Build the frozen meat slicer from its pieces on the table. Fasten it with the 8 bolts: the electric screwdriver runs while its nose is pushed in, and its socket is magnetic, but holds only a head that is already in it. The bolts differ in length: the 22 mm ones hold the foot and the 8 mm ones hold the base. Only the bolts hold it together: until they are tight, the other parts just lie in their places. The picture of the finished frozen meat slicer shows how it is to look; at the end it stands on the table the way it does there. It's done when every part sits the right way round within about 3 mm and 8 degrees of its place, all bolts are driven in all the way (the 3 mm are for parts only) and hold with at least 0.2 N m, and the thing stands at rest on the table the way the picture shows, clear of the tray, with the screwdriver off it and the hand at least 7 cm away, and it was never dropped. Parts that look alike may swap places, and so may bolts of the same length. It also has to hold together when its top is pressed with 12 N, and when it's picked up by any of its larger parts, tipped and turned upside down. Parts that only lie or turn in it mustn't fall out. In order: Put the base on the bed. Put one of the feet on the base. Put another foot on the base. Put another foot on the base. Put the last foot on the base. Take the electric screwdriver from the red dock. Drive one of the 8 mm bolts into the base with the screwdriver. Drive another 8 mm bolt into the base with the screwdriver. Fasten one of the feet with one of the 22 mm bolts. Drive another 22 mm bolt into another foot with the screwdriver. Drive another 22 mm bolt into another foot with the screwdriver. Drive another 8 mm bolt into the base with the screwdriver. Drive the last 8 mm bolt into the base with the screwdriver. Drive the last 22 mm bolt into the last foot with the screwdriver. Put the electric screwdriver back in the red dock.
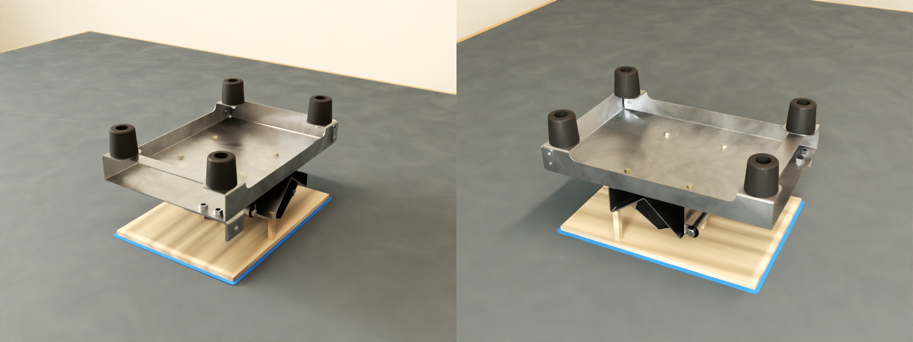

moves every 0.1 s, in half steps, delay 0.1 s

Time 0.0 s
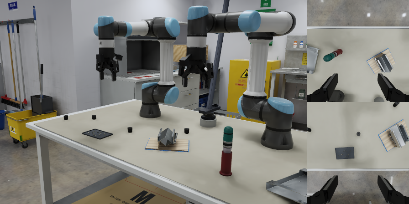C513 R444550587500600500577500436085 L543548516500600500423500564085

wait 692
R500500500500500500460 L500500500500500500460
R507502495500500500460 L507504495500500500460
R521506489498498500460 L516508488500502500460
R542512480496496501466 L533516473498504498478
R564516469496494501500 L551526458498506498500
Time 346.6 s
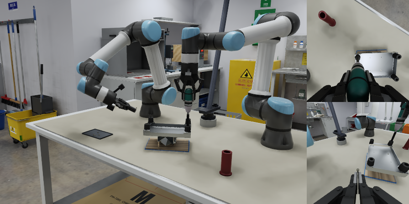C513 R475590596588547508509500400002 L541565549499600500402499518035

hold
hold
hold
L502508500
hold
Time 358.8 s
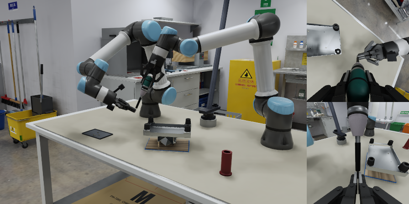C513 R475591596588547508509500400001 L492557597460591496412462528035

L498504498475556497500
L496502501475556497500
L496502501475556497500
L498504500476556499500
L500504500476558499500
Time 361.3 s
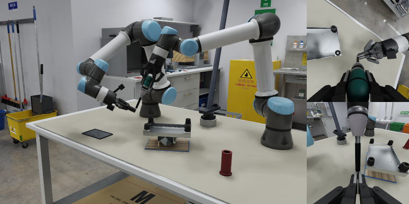C513 R475591596588547508509500400001 L492557597460591496411462525035

L498502500
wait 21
R502498500500500498514
R502500500500500498503
hold
hold
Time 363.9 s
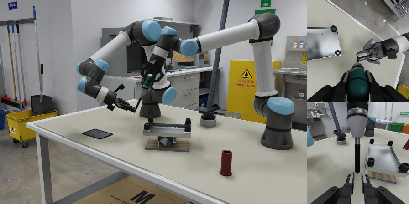C513 R475590596588547508509500400019 L492557597460592496411462525035

R500500500500500500497
L500494500
L502490500
R496498501500500500507 L507478495500500498500
R488496500 L514462486501500496500
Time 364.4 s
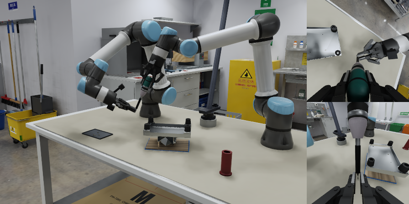C513 R475590596588546508509500400009 L492557597460592497411462525035

R480492499498498502500 L518452467501500490500
R470490500496494503500 L517452449500500484500
R464490501493486505500 L512458432501500480500
R460492500487478510500 L505468419503500477500
R460496500484474512500 L497486409503500477500
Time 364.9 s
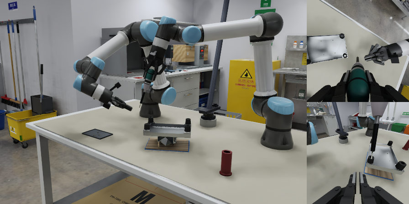C513 R468588596586550512516496401006 L496545584472596498407473525035

R460498502482472513500 L491500406503500477500
R460502504482470513500 L489518409501500478500
R460504506482470515500 L490534413501500478500
R461506508482470515500 L492544428501500480500
R461508510482470515500 L497546448502500484500
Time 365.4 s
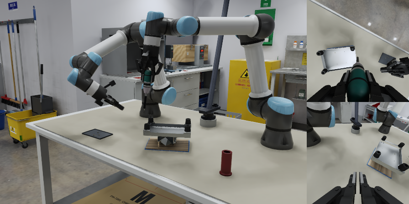C513 R457588597574563524543483411006 L494549560492600500403493524035

R463512509482470515500 L498534472499500490500
R463514507482470515500 L498522486
R463516507482470515500 L499510496500500498500
R465518509480472515500
R467520509480472515500 L500498500
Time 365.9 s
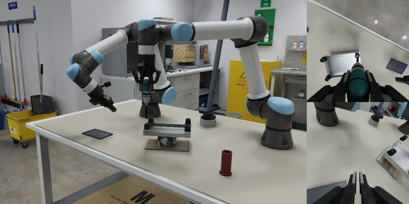C513 R447591599559575529566476428006 L494556555499600500403499524035

R467520511482470515500
R467524513482470515500
R469526510480470517500
R471528508480472517500
R473528508480472515500
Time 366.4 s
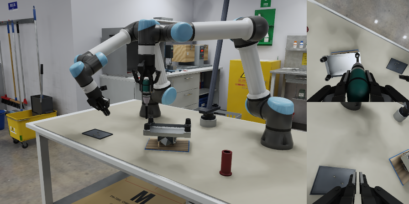C513 R437598602539588528587475457006 L494556555499600500403499524035

R475530508480470515500
R477532507482470517500
R479532507482472515500
R479534507480472515500
R481536507480470515500
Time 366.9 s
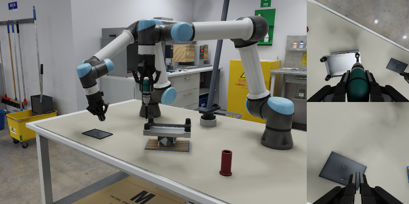C513 R431606603522595521597481483006 L494556555499600500403499524035

R483536507480470515500
R482536505480472515500
R484538504480472515500
R488536502482476515500
R492530501486482512500
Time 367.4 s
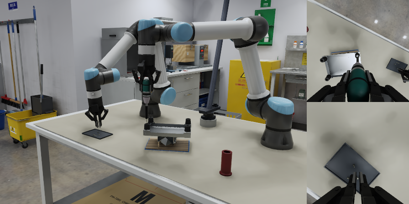C513 R426616605506600507599493513006 L494556555499600500403499524035

R496524501491488507500
R498516500
R500510500
hold
hold
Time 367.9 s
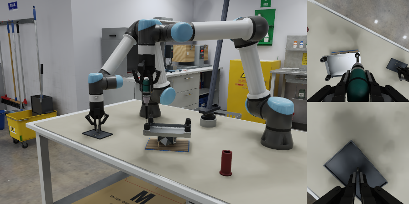C513 R425622605500600500598500522006 L494556555499600500403499524035

hold
hold
hold
hold
hold
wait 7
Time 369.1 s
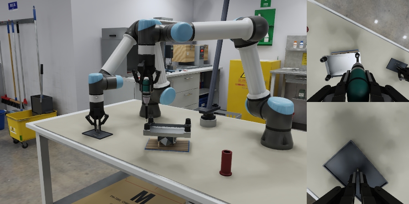C513 R425621605500600500598500522006 L494556555499600500403499524035

hold
hold
hold
hold
hold
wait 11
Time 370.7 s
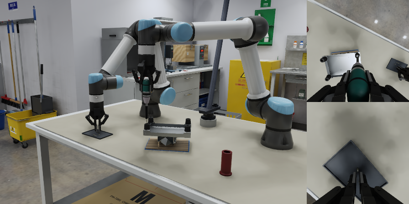C513 R425621605500600500598500522006 L494556555499600500403499524035

hold
hold
hold
hold
hold
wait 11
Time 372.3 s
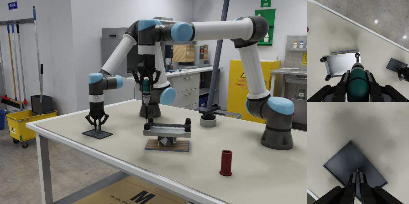C513 R425621605500600500598500522006 L494556555499600500403499524035

hold
hold
R500502500 L500502500
R500506500 L502506502
R500508500 L502510502
R500510500 L502510500
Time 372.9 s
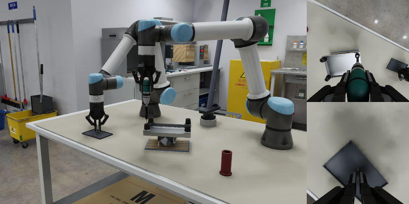C513 R425622605500600500598500522006 L494557555499600500403499524035

R500508498 L502508500
R500504498 L502506500
R500502500
R500504500 L500502500
R498504500
